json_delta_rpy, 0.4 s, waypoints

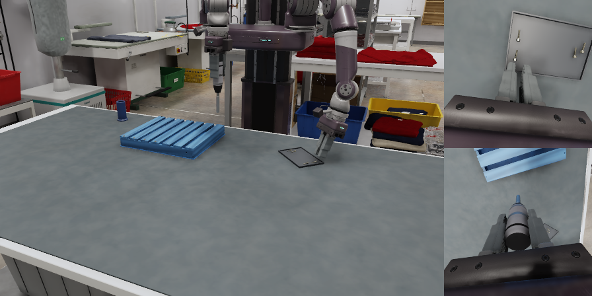R 473 6 284, 0 -1 -100, -100 9 0, 33. L 425 365 33, 20 -25 -95, -75 -66 1, 12. Base. Camera 1628 515 532, -85 -36 -38, -39 92 0

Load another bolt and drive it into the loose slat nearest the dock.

{"right": {"position": {"x": 0.0, "y": 0.0, "z": 0.9}, "rotation": {"roll": 0.1, "pitch": 0.0, "yaw": 0.0}, "grip": 0.00}, "left": {"position": {"x": -5.5, "y": -18.3, "z": 3.2}, "rotation": {"roll": 2.4, "pitch": 1.2, "yaw": -27.2}}}
